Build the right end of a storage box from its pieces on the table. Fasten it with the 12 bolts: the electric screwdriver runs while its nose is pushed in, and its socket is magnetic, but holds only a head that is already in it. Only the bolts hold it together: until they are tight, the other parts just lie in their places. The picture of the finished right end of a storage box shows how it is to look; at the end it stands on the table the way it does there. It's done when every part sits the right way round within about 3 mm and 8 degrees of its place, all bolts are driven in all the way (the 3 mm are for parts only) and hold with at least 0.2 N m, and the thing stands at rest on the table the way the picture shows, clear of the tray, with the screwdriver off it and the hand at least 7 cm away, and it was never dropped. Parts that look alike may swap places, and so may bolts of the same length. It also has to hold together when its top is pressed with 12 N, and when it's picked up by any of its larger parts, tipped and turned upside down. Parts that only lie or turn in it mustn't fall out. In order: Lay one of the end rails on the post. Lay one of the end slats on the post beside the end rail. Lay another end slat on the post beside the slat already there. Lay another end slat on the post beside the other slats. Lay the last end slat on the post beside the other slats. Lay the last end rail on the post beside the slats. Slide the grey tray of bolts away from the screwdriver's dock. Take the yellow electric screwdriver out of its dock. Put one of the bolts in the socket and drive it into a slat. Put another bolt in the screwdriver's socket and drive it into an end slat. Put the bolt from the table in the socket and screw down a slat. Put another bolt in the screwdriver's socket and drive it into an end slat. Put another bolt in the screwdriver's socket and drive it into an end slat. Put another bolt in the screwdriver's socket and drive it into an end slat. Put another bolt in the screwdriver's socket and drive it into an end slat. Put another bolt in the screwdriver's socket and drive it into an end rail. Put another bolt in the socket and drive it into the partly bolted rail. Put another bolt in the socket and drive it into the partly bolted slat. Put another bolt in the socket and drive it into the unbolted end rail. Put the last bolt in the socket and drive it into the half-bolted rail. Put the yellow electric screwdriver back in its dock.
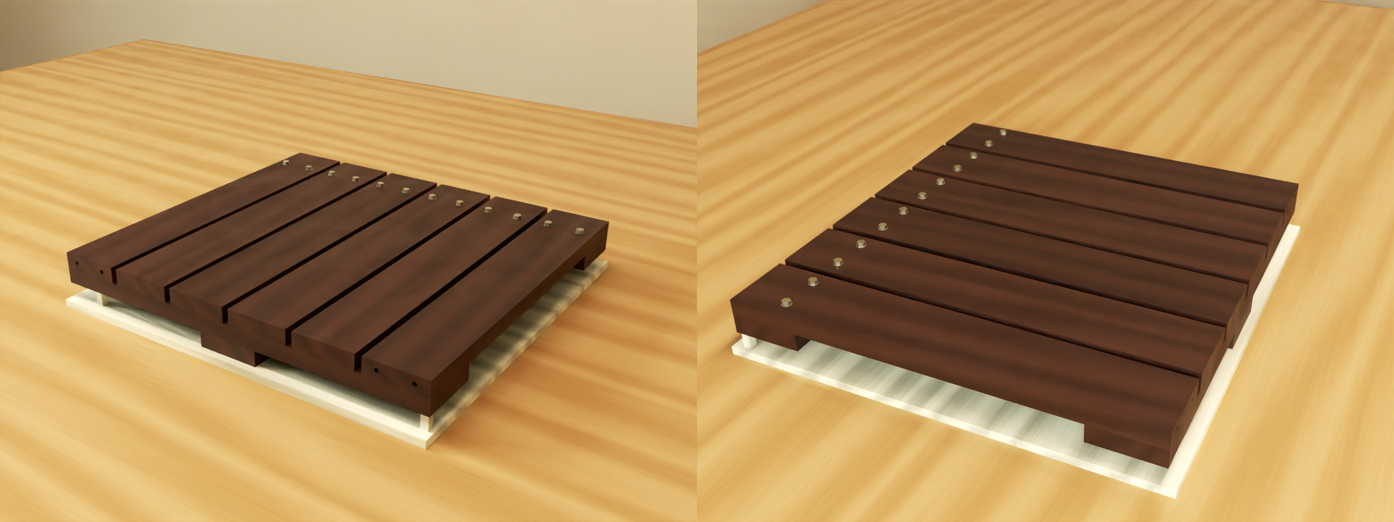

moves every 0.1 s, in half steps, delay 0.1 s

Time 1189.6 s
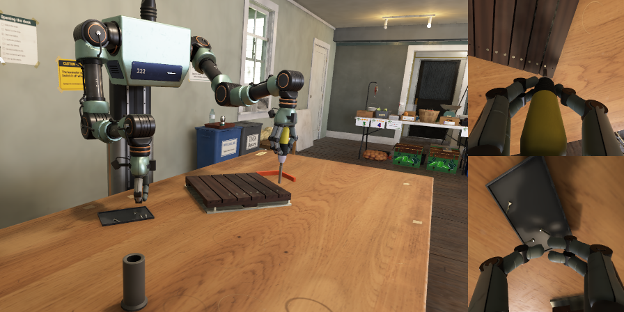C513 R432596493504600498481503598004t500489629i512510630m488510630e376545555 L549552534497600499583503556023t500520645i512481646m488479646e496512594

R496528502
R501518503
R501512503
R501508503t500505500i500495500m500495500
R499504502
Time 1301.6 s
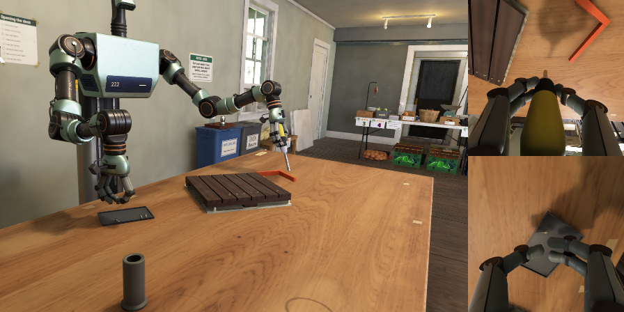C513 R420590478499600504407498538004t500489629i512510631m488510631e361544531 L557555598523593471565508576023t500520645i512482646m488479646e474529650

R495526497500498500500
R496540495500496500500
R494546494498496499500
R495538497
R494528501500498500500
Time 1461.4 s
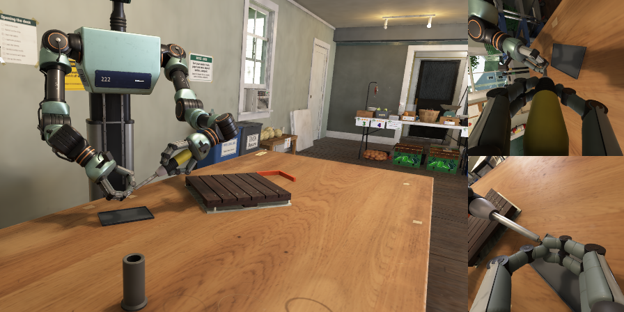C513 R429583485574567502468538413000t500496629i512504630m488502630e341548551 L458566500427548451541588525023t500521645i512481646m488480646e455530597

R502498504
hold
R502498504
hold
R501500503499500502500
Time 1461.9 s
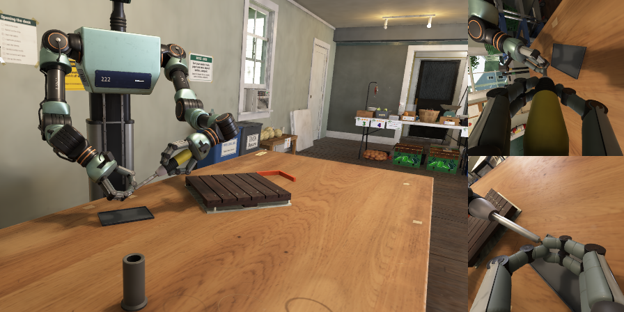C513 R430583486574567502468538413000t500496629i512504630m488502630e342548551 L458566500427548451541588525023t500521645i512481646m488480646e455530597

R499498502501498506500
R499498502497498508500
R499496502486504507500
R499494504483506511500
R499492504491498521500
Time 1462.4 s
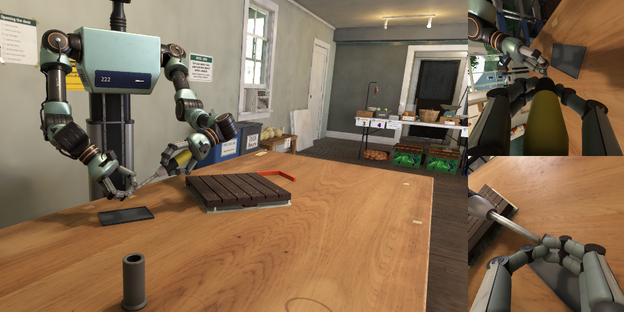C513 R429584485569572496464530412000t500496629i512504630m488502630e344549554 L458566500427548451541588525023t500521645i512481646m488480646e455530597

R501492503494492523500
R500494500487498516500t500505497
R499494502484504509500
R498492503491504506500
R498492503498500506500t500504497i500495498
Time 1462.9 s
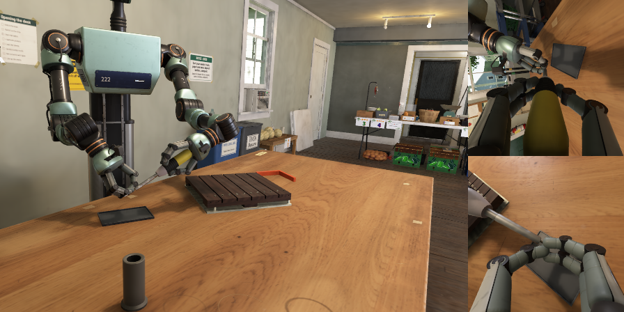C513 R429583485560580491462518409000t500496629i512504630m488502630e348549555 L458566500427548451541588525023t500521645i512481646m488480646e455530597

Ri500496498m500497498
hold
hold
hold
hold
hold
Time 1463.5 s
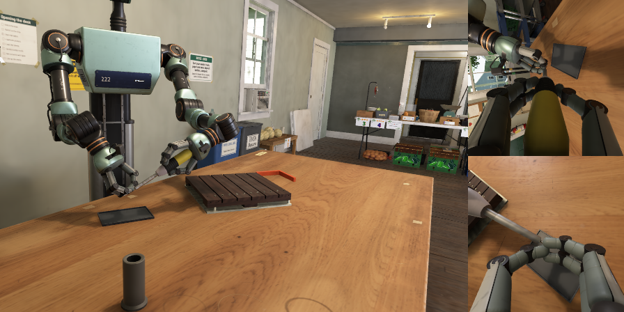C513 R429582485558581491462517409000t500496629i512504630m488503630e349548555 L458566500427548451541588525023t500521645i512481646m488480646e455530597

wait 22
R501498503t500503498i500497498m500498499
Rt500499499i500501499m500502500
Rt500492500i500507500m500508500
Rt500489501i500509500m500510500
Ri500509500
Rt500493501
Rt500497500i500502500
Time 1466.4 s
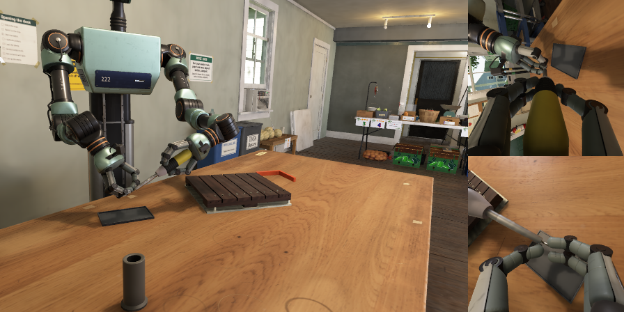C513 R429582485558581491462517409007t500487630i512511630m488511630e349548555 L458566500427548451541588525023t500521645i512481646m488480646e455530597

Rt500499500
Rt500501500
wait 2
R498496503
R495490504 L502494504
R488484504 L508492506501502496500
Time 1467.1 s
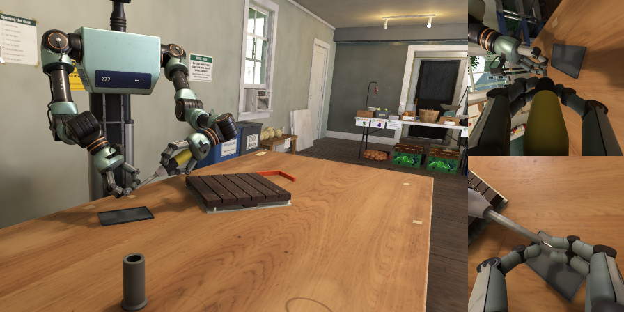C513 R429582485558581491462517409011t500485630i512514630m488513630e349548555 L458566500427548451541588525023t500521645i512481646m488480646e455530597

R482478505 L522488510504504486500
R478474504 L544480517509508475500
R479474503 L564470526513512466500
R486482503500498500500 L582462533517516456500
R493490503 L589458535520518451500
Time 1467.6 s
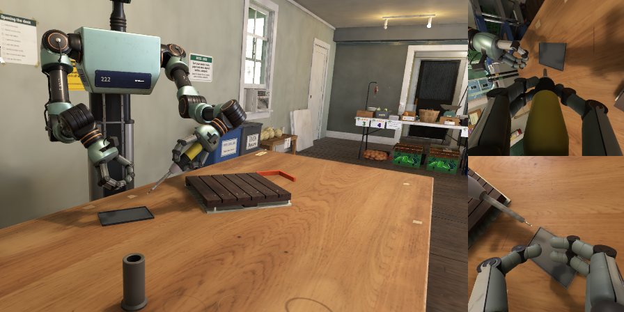C513 R425577486558581491462517409011t500485630i512514630m488513630e345549555 L472560504438569463564572528023t500521645i512481646m488480646e460524594

L592456535520520451500
L590460534522520452500
L585466535523520455500
L571476530521518461500
L546494521515514474500
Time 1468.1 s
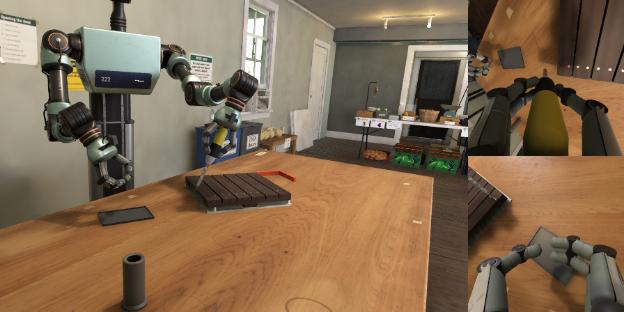C513 R424576486558581491463517409011t500485630i512514630m488513630e345549555 L494551512467593487590535524023t500521645i512481646m488480646e466510587

L521510509507508486500
L502514504504504493500
L496510502
hold
hold
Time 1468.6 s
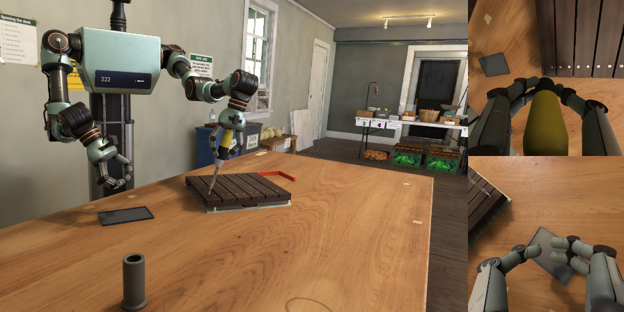C513 R424576486558581492463517409011t500485630i512514630m488513630e345549555 L497554512473596492593528522023t500521645i512481646m488480646e466507586

hold
hold
hold
hold
hold
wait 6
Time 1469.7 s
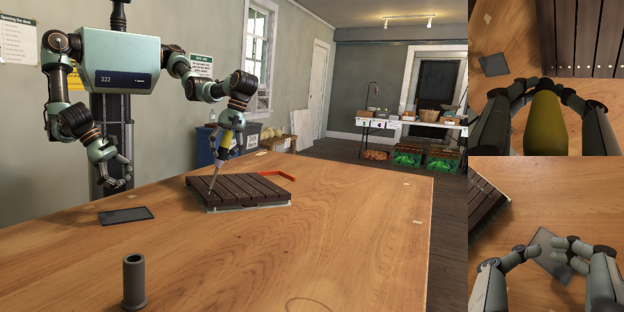C513 R424576486558581492463517409011t500485630i512514630m488513630e345549555 L496554512473596492593528522023t500521645i512481646m488480646e465507586

hold
hold
hold
hold
hold
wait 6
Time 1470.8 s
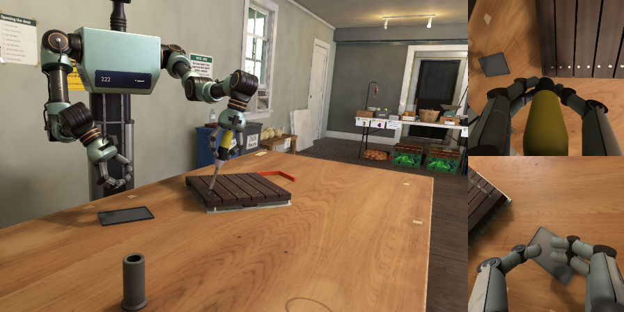C513 R424576486558581492463517409011t500485630i512514630m488513630e345549555 L497554512473596492593528522023t500521645i512481646m488480646e465507586

hold
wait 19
Li500515494
hold
L495500504
L492504504
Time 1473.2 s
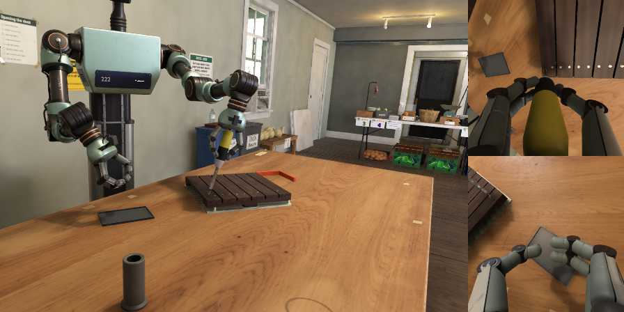C513 R424576486558581492463517409011t500485630i512514630m488513630e345549555 L497554512473596492593528522023t500521645i512482646m488480646e465508586

L492506504498500499500
L495504504
L495504504
hold
hold
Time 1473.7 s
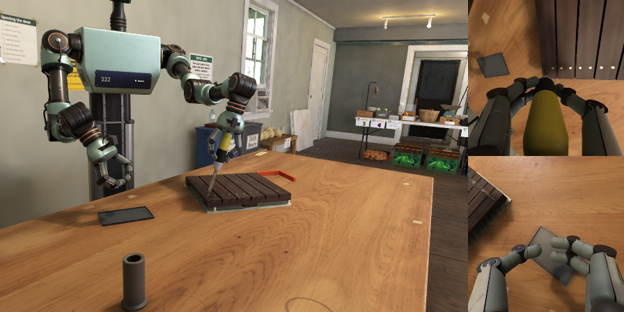C513 R424576486558581492463517409011t500485630i512514630m488513630e345549555 L495556512473596491593528522023t500521645i512482646m488480646e464510587

L499500504
L502498504
L504496505
L503494507
L501494506499498497500
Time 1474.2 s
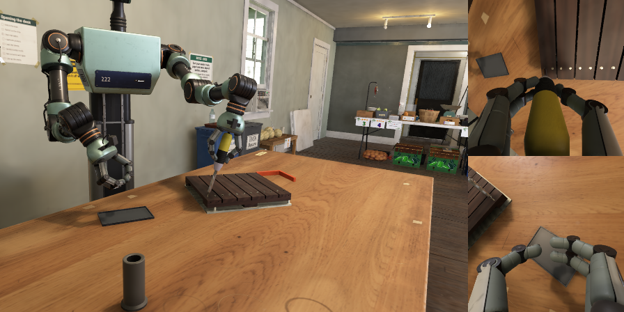C513 R424576486558581492463517409011t500485630i512514630m488513630e345549555 L496557512473596491593528522023t500521645i512482646m488480646e465510587

L493496503503500492500
L483494496503500488500
L476492493506500484500
L472492496506500484500
L472494496507500483500
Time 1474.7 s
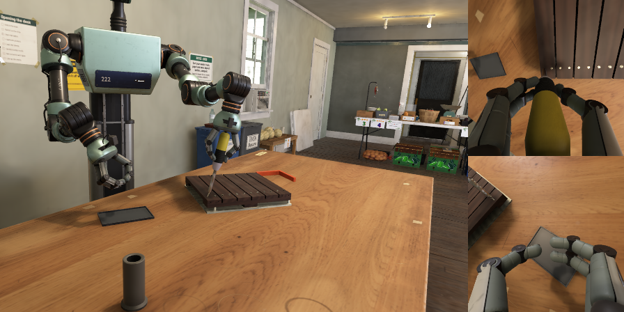C513 R424576486558581491463517409011t500485630i512514630m488513630e345549555 L493556511482598494595519523023t500521645i512482646m488480646e459512585

L472496496505500482500
L474496495506500484500
L479498496504500486500
L485496497502500489500
L488496499502500494500
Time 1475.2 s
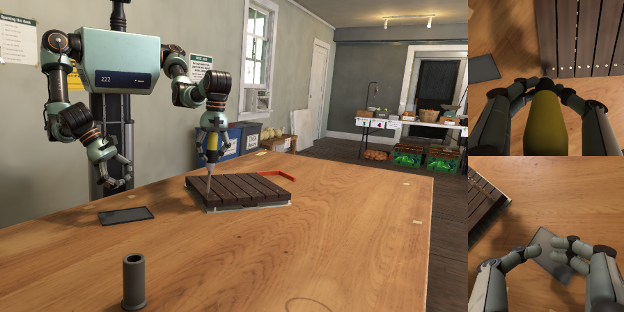C513 R424576486558581492463517409011t500485630i512514630m488513630e345549555 L487556510495600499597506524023t500521645i512482646m488480646e452514583

hold
hold
hold
hold
hold
hold
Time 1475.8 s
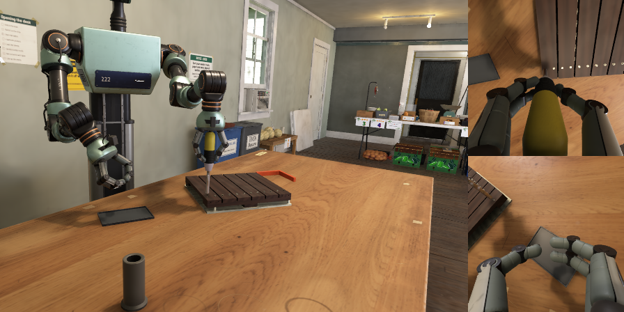C513 R424576486558581492463517409011t500485630i512514630m488513630e345549555 L486556509497600500597503524023t500521645i512482646m488480646e450514583

hold
hold
Lt500481493i500513496m500515495
L498498503t500486495i500509497m500511496
L499498502501500503500t500489496i500507498m500509497
Lt500491497i500506498m500507498
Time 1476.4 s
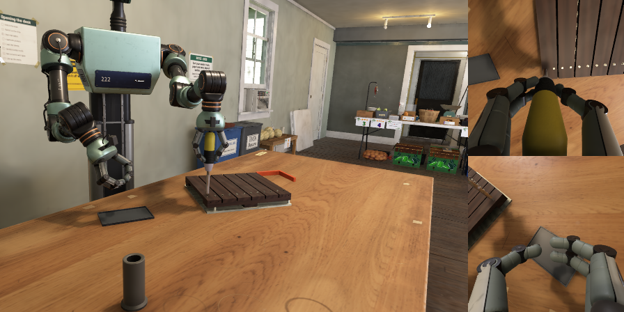C513 R424576486558581492463517409011t500485630i512514630m488513630e345549555 L486556509497600500597503524024t500521645i512481646m488479646e451514583

L501496503t500493498i500505499m500506498
L499498504t500494498i500504498m500506498
Lm500505498
L498498503t500495499i500503499
hold
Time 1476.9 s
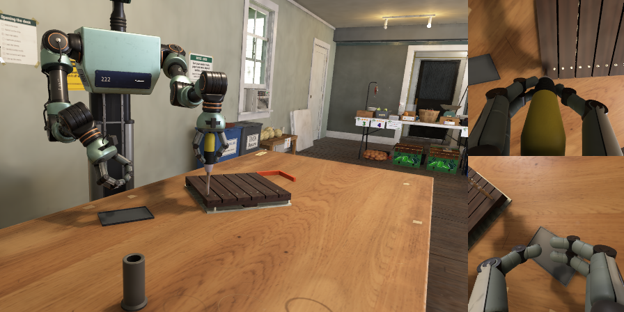C513 R424576486558581492463517409011t500485630i512514630m488513630e345549555 L486557509496600500597504524025t500522645i512480646m488478646e451514583

L498498503t500496499m500505499
L499500504t500497499i500502499m500503499
Lt500499500i500501500m500501500
Lt500501500i500499500m500499500
hold
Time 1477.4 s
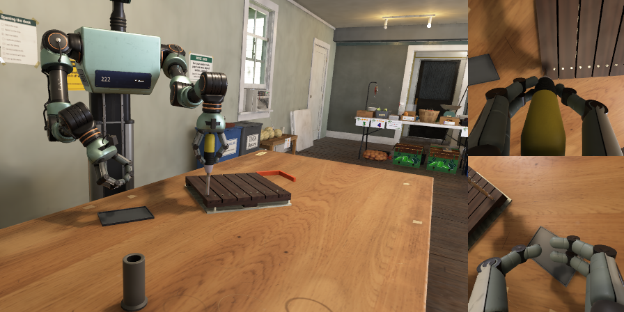C513 R424576486558581491463517409011t500485630i512514630m488513630e345549555 L486557509496600500597504524027t500522646i512480647m488478647e451514583

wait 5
Lm500501499
hold
hold
hold
L499500502i500505500m500499501
L499504502
L498510503t500497499i500501499m500501500
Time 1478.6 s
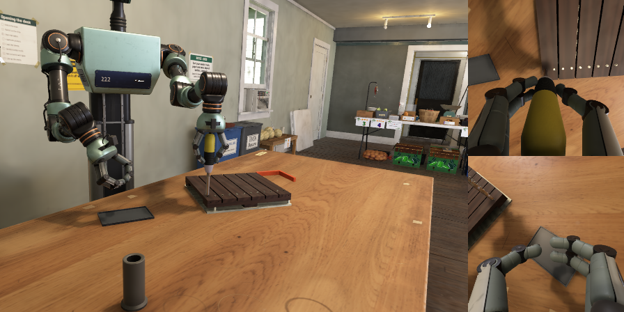C513 R424576486558581491463517409011t500485630i512514630m488513630e345549555 L486557509496600500597504524028t500523646i512480647m488477646e451514583

L499512504t500488496i500506497m500508498
L501512503t500480492i500513495m500514495
L501512503t500477490i500516494m500516494
L498512503t500479491m500515495
L498512503i500516494m500515495
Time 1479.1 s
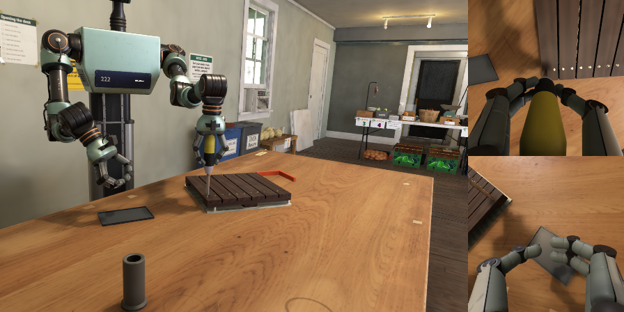C513 R424576486558581491463517409011t500485630i512514630m488513630e345549555 L486559509496600500597504524023t500520645i512481646m488479646e451514583

L498514503
hold
L498516503
hold
L498516503i500516495
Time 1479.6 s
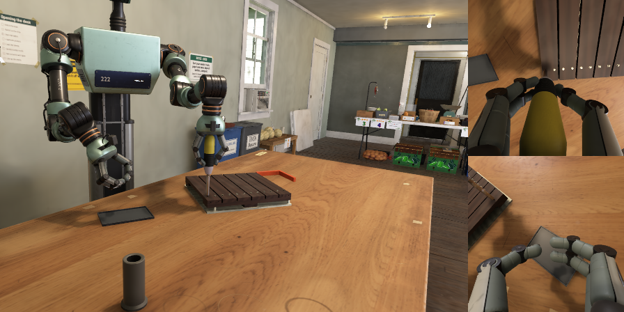C513 R424576486558581491463517409011t500485630i512514630m488513630e345549554 L486559509497600500597503524023t500520645i512481646m488479646e451514583

L498518503
hold
hold
hold
hold
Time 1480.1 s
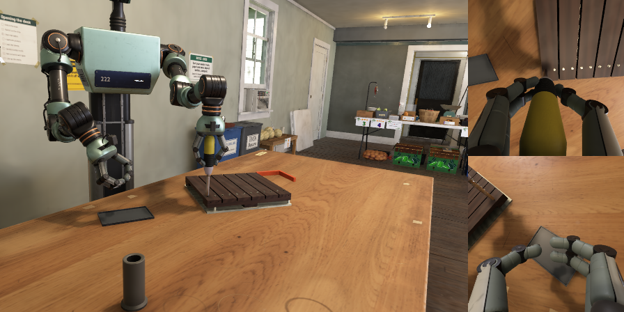C513 R424576486558581491463517409011t500485630i512514630m488513630e345549554 L486559509497600500597503524023t500521645i512481646m488479646e451514583

L499518504
hold
hold
L498518503
hold
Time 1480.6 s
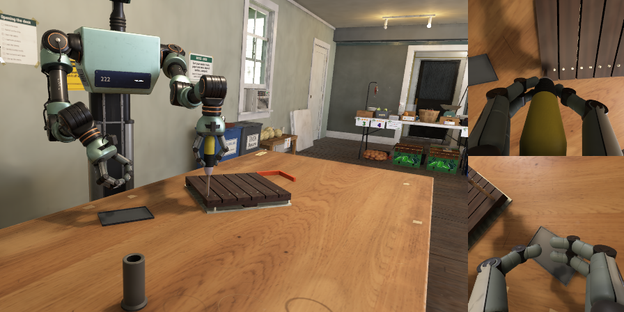C513 R424576486558581491463517409011t500485630i512514630m488513630e345549554 L486560509497600500597503524023t500520645i512481646m488479646e451514583

L498518503
hold
hold
hold
L498518503
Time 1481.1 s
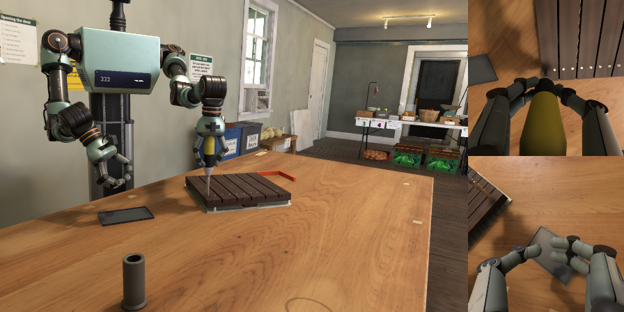C513 R424576486558581491463517409011t500485630i512514630m488513630e345549554 L486560509497600500597503524023t500521645i512481646m488479646e451514583

hold
hold
L499518504
hold
L498518503
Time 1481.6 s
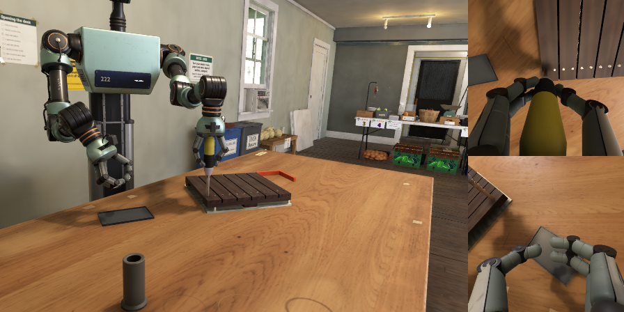C513 R424576486558581491463517409011t500485630i512514630m488513630e345549554 L486560509497600500597503524023t500520645i512481646m488479646e451514583

L498518503
hold
hold
L498518503
hold
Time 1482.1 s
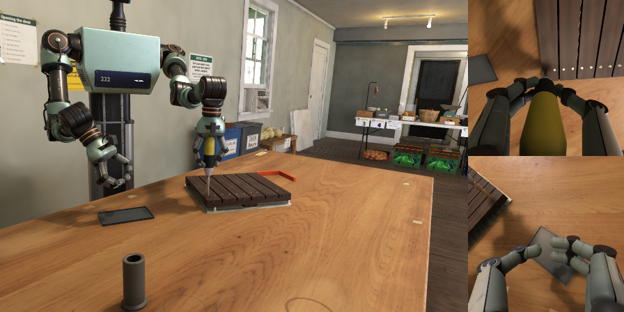C513 R424576486558581491463517409011t500485630i512514630m488513630e345549554 L486560509497600500597503524023t500521645i512481646m488479646e451514583

L498518503
hold
L499518504
hold
L498518503
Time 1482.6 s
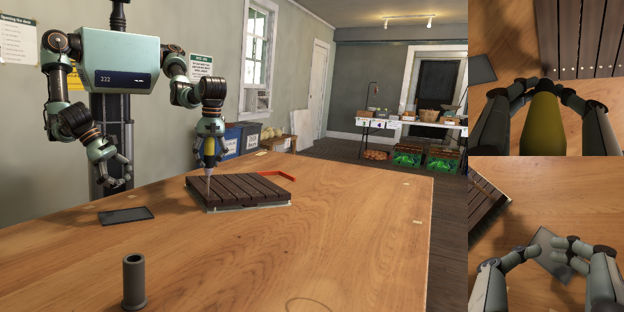C513 R424576486558581491463517409011t500485630i512514630m488513630e345549554 L486560509497600500597503524023t500520645i512481646m488479646e451514583

L498518503
hold
hold
L498518503
Li500516494
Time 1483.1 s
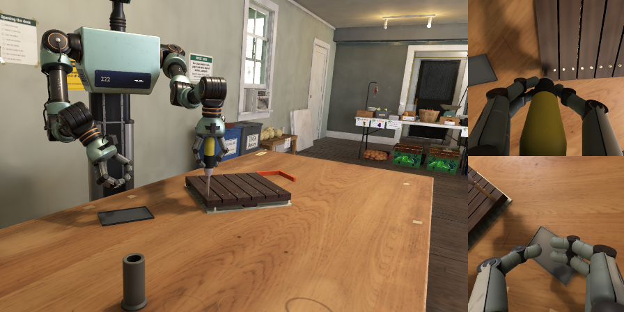C513 R424576486558581491463517409011t500485630i512514630m488513630e345549554 L486561509497600500597503524023t500520645i512481646m488479646e451514583

hold
Lm500515495
hold
L499520504
hold
L498518503t500479491
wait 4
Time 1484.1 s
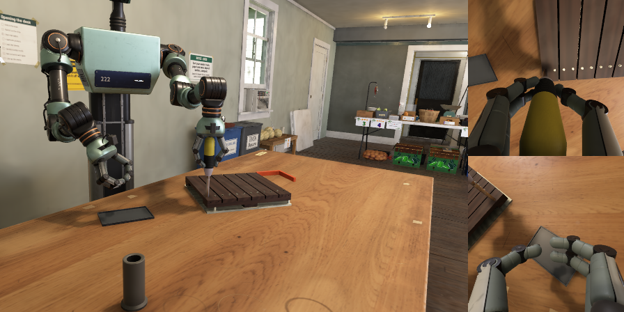C513 R424576486558581491463517409011t500485630i512514630m488513630e345549554 L486561509497600500597503524023t500520645i512482646m488479646e451514583

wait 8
L499514504
L499510504
L499506504502498501500
L499500504
L499496504
L499494504
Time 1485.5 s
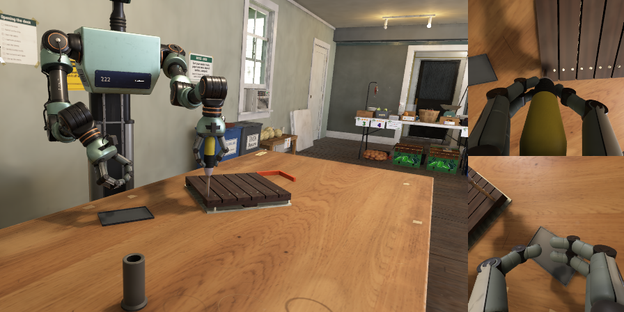C513 R424576486558581492463517409011t500485630i512514630m488513630e345549554 L486560509496600500597504524023t500520645i512482646m488479646e451514583

L499494504
L501488503
L500476500
L501464496
L499460494
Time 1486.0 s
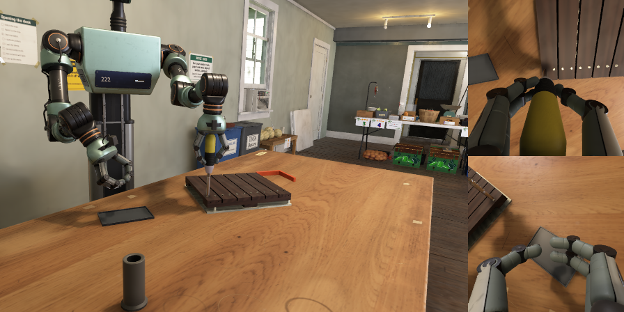C513 R424576486558581492463517409011t500485630i512514630m488513630e345549555 L486556508496600500597504524023t500520645i512482646m488479646e452512582

L501462496
L501476498
L500490500
hold
hold
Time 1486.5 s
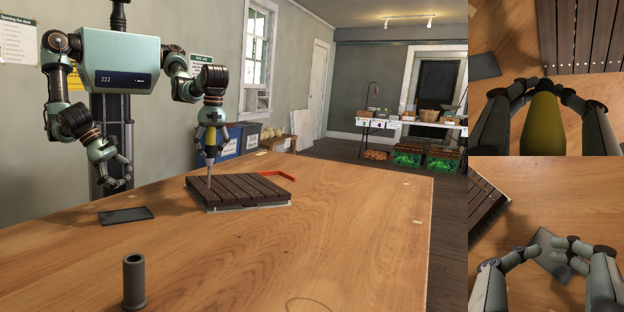C513 R424576486558581492463517409011t500485630i512514630m488513630e345549555 L487552507496600501597504525023t500520645i512482646m488479646e452509581

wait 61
Ri500500501
Rt500494506i500506506m500506506
Rt500478515i500523515m500523515
Rt500458518i500545518m500545518
Rt500450511i500553510m500553510
Lm500516494
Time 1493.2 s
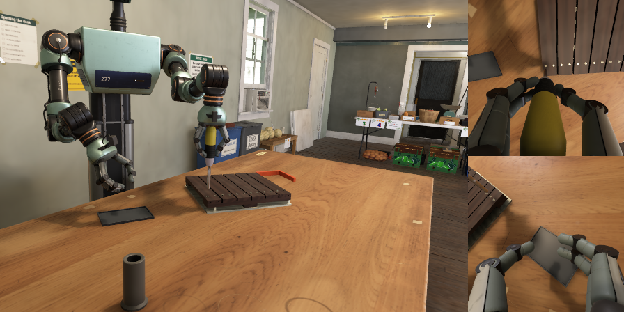C513 R424576486558581492463517409050t500466644i512534645m488533645e345549555 L487552507496600501597504524023t500520645i512482646m488479646e452509581

Rt500480498
Rt500490497i500508498m500508498
hold
Rt500496499
hold
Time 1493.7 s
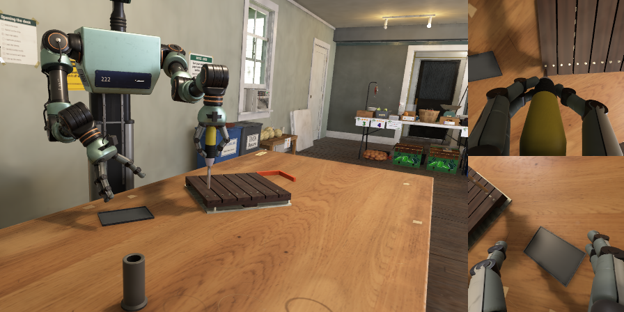C513 R424576486558581492463517409126t500427646i512574647m488573647e345549555 L487552507496600501597504524023t500520645i512482646m488479646e452509581

hold
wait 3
R501496503 L499496504500498500500
R508484503497490501500 L499496504499488502500
R518468502496476499500t500504500i500496500m500496500 L499496504498476503500
R534446499492456497500t500512500i500488500m500488500 L501496506496456507500
